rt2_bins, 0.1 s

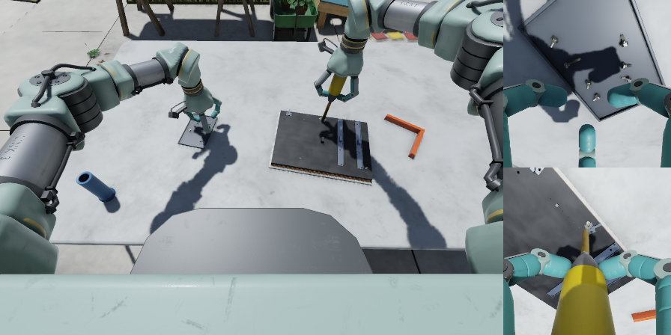R 641 -256 901, -2 -2 -100, 12 -99 1, 28, tips 0 -25 132, 18 10 132, -17 10 132. L 628 155 793, 7 -8 -99, 28 96 -6, 43, tips 0 30 133, 26 -15 133, -26 -15 133. Base. Head 0 59. Camera 96 0 1368, 52 0 -86, 0 -100 0

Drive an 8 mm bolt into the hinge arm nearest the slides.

0 127 127 133 128 128 128 232 128 128 128 128 128 128 128 128 128 128 128 128 128 128 128 177 128 128 128 128 128 128 128 128 128 128 128 128 128 128
